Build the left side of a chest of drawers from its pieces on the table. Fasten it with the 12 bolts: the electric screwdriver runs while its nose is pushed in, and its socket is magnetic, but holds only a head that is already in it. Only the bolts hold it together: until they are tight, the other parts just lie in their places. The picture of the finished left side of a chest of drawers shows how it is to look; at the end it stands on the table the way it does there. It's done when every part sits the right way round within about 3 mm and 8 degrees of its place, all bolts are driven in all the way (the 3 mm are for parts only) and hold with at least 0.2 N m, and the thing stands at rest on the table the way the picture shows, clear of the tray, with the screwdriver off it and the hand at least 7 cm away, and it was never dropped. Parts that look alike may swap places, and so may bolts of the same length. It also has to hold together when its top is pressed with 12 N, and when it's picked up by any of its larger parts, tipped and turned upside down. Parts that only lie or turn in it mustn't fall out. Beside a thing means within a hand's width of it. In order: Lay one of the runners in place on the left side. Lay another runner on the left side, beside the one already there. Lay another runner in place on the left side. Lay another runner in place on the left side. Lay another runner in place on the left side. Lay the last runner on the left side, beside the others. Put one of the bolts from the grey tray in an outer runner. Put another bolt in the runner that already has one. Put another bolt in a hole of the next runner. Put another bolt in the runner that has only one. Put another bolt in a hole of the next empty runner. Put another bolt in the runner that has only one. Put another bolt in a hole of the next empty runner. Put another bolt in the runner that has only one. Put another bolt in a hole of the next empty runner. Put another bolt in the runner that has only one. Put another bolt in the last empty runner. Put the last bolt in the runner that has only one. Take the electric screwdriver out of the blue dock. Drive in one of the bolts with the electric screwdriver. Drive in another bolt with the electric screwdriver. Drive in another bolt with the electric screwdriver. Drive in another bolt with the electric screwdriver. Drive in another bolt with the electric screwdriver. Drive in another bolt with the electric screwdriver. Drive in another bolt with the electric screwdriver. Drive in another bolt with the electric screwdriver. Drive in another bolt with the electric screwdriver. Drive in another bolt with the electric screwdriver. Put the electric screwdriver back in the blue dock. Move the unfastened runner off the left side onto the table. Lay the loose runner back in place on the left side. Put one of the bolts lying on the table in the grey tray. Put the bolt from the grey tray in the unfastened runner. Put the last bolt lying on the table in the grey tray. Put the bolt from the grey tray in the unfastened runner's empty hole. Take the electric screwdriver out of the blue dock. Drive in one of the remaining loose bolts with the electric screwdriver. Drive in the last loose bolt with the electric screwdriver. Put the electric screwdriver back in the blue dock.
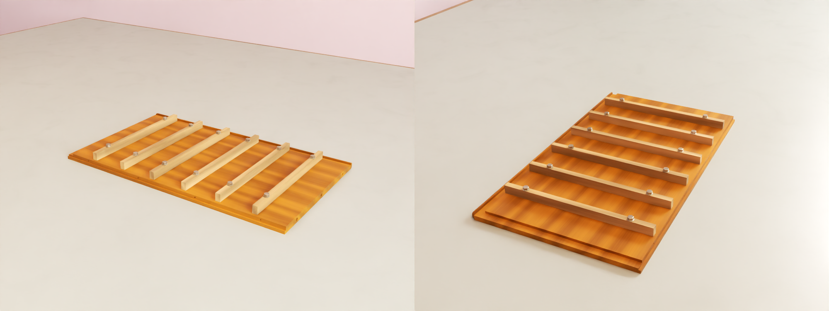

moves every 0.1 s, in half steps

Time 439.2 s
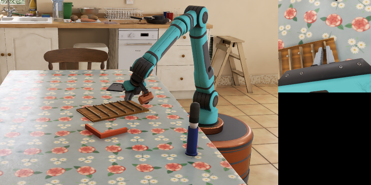C517 R490653706470584546583499556012

hold
R501498503
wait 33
R501486503
R501468503498500499500
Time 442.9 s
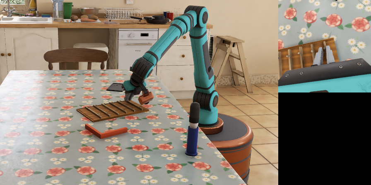C517 R490653706470584546583499556012

R496454521492494495500
R486450548483486486500
R476462582472476477500
R468478605465468470500
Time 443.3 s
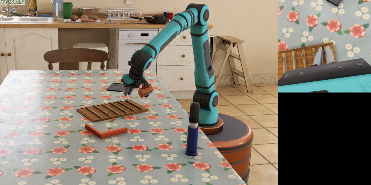C517 R489647710471587540580499559012

R466494619462464463500
R468500624461462461500
R471504626463462457500
R474506626464460456500
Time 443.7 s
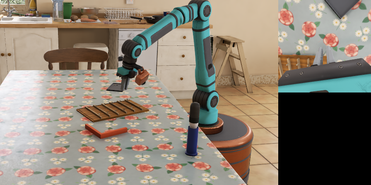C517 R484646730486598513565499576012

R476504625467460452500
R474502626469460452500
R474500629473462449500
R474500629476460449500
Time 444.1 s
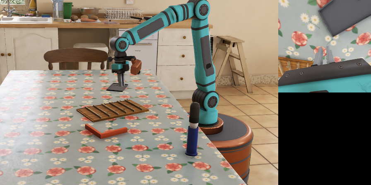C517 R480647750511599495547499588012

R475500631480460447500
R474496633481460445500
R475494631484462447500
R476496622489466450500
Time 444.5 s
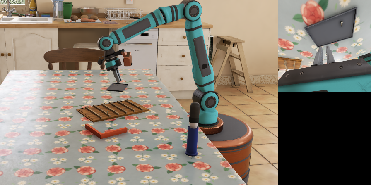C517 R476647770540591488527501596012

R482496605494470458500
R486498584498476466500
R492498557499482476500
R497498531
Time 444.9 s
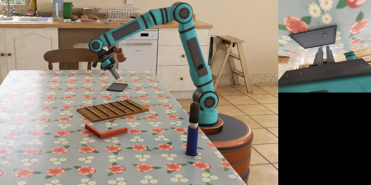C517 R474647784558581490515501599012

hold
hold
R503498499503500499500
R503498499
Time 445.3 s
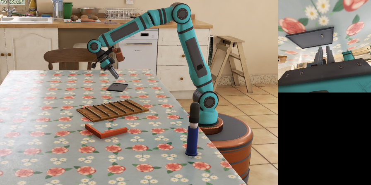C517 R473647787562578492511501599012

hold
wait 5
R502498501
R497508501499500497500
R490522501499498494500
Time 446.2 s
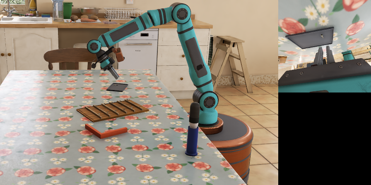C517 R473647787562578493512500599012

R486538500499498490500
R484548502499496487500
R490546501500498488500
R494538501499498490500
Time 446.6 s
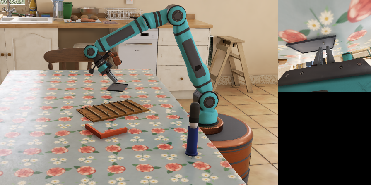C517 R471654787567574493510500599012

R500524500
hold
hold
R503502499
hold
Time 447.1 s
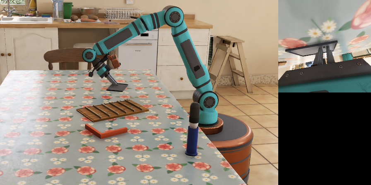C517 R470657787569572493510500600012

hold
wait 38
R503502499501500503497
hold
R503502499500500500497
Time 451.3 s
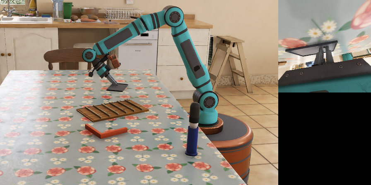C517 R470657787569572493510500600009

R503502499500500500500
hold
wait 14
R503490499500500507500
R502470497502500516500
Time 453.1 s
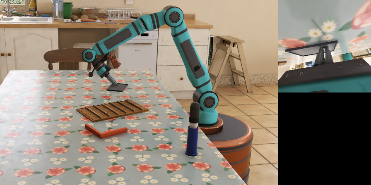C517 R470657787569572493510500600007

R510456478503504528500
R520446446504512538500
R533456412505520544500
R543470385505526544500
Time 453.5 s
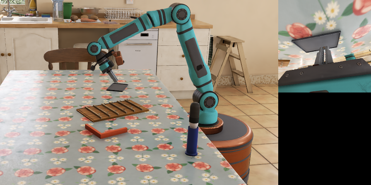C517 R472650781555583492514499599007

R550484371508528543500
R553490365509530541500
R554492364509530541500
R553490365509530541500
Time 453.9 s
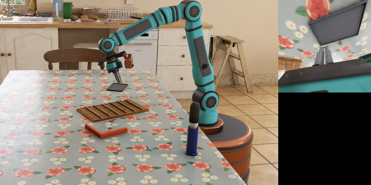C517 R479649760534594491530498596007

R551490366512530541500
R551492366513530539500
R548492367516530539500
R545492367517530537500
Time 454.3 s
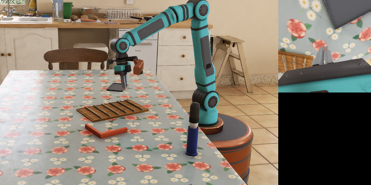C517 R486648740512599496545498589007

R547490368518530538500
R550486368519530536500
R552486367522530536500
R553486370523530534500
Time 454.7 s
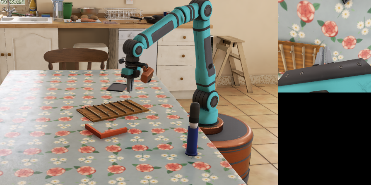C517 R493646719493599507559498581007

R555488371524530532500
R553488373524530532500
R556488372527530532500
R556488372528530530500
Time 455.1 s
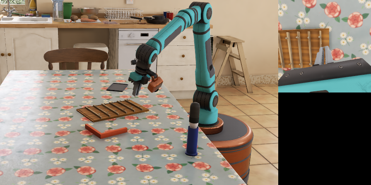C517 R500645701480595522570499571007

R552494379528528527500
R547506394528526523500
R530522427522520517500
R514536464514512511500
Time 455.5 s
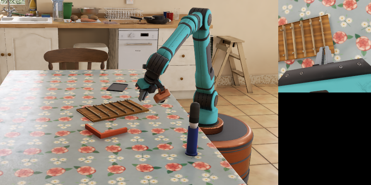C517 R508645680471586542581499558007

R500534493
hold
hold
hold
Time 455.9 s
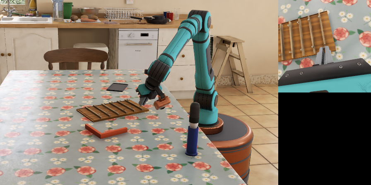C517 R508649679470584545583500556007

hold
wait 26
R500498504
R496500509
R494502513
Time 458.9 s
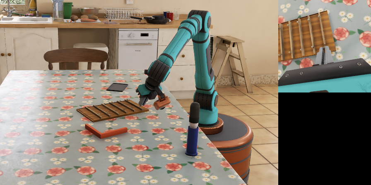C517 R508650679470584545583499556007

R492502516
R492502516
R493504515
R494504513
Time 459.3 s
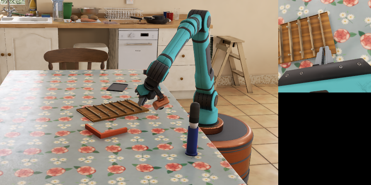C517 R507651681470584545583499556007

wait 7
R499496502
hold
hold
R499498502
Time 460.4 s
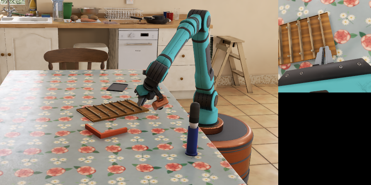C517 R506651682470584545583499556007

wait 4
R501502503
R501506503
R499508502
hold
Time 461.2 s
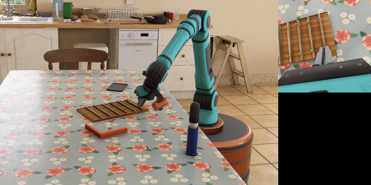C517 R506652682470584545583499556007

hold
hold
hold
hold
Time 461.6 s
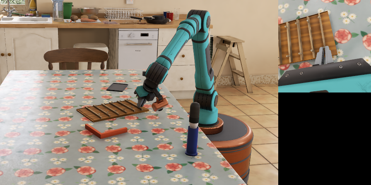C517 R506653682470584545583499556007

hold
hold
R502498501
hold
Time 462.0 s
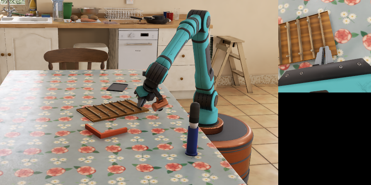C517 R506653682470584545583499556007

R501498503500500500506
R501498503
hold
hold
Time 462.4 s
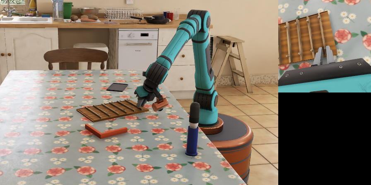C517 R506653682470584545583499556013

hold
hold
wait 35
R499484502
R499466502498500499500
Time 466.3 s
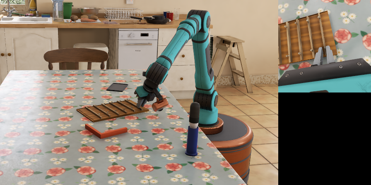C517 R506653682470584545583499556013

R500450500488500492500
R504442498474500481500
R507446493461500472500
R509456489451500466500
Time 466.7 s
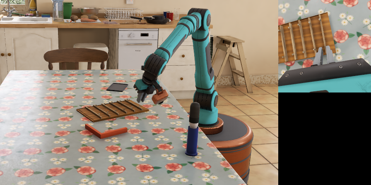C517 R507645681476590537583499556013

R509466489447500464500
R509472489449500465500
R507476493456500469500
R506480494466500476500
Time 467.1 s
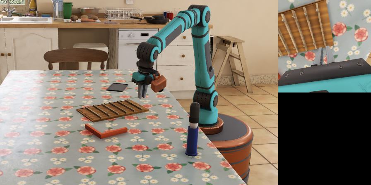C517 R508641679493599511583499556013

R504486498478500483500
hold
R502494501
hold
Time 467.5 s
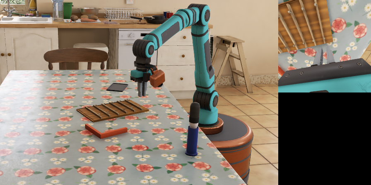C517 R509639679500600501583499556013

hold
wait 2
B503503500
B510512500
B519523500
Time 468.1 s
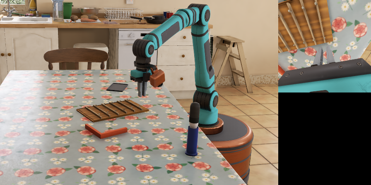C517 R509639677501600500583499556013

B529535500
B536543500
B540548499
B541549500
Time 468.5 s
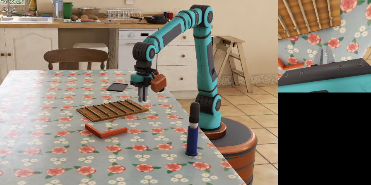C517 R509639656501600501583499556013

B540548500
B536543500
B529534500
B520523500
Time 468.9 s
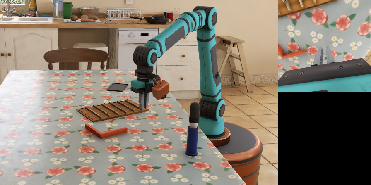C517 R510639634501600501583499556013

B509511500
hold
hold
hold
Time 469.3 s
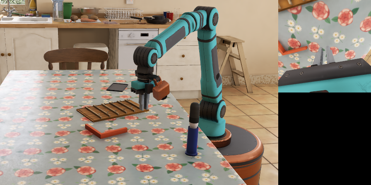C517 R510639631501600501583499556013

hold
hold
hold
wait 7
R502496501500500500505
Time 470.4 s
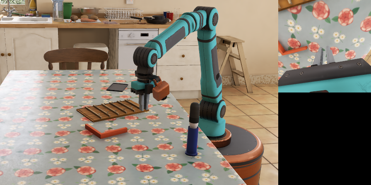C517 R510639631501600501583499556013

R509490489
R521480475500500500503
R538466453
R552454434500500500505
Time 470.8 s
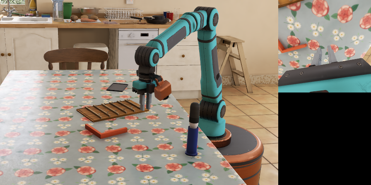C517 R513637627501600501583499556020

R563444417
R573438405498500499506
R578432401
R579428399498500499506
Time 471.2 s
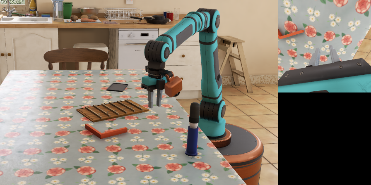C517 R521630615501600501583499556031

R579426399
R578426398499500502506
R578426398
R579424396498500499506
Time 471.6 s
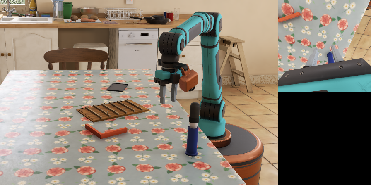C517 R535617596500600501583500556043

R579424396
R577424395498500499505
R573430402
R569438411
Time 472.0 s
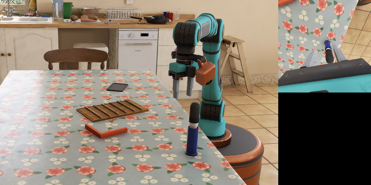C517 R547605579500600500583500556054

R557448430
R544458447
R528472468
R514484485500500500505
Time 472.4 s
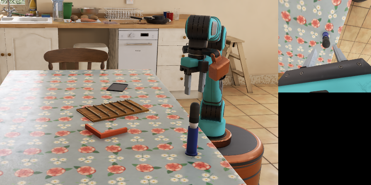C517 R554599569500600500583500556054

R505492496
R502496501500500500497
R499498502
hold
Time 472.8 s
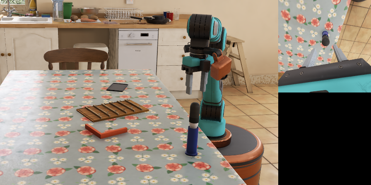C517 R555598568500600500583500556056

hold
hold
hold
hold
R501496503
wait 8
R500508504
R500526507
R500552507
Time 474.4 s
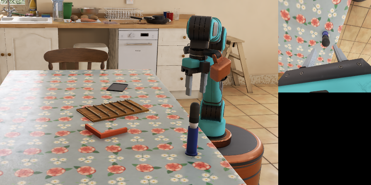C517 R555599568500600500583500556056

R501574510
R502586508
R500590507
R501586506
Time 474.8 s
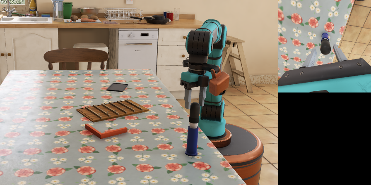C517 R555614569500600501583500556056

R502582504
R502572504
R502560504
R502540504
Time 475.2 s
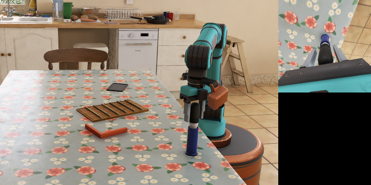C517 R555626569500600501583500556056

R501520503
R501506503
hold
R501498503500500500460
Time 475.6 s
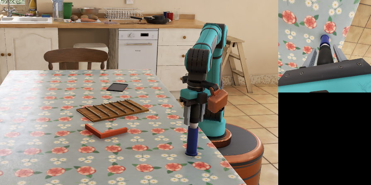C517 R555628569500600500583500556056

R501496503500500500460
R501496503500500500460
R499496502498500499490
R499496502498500499490
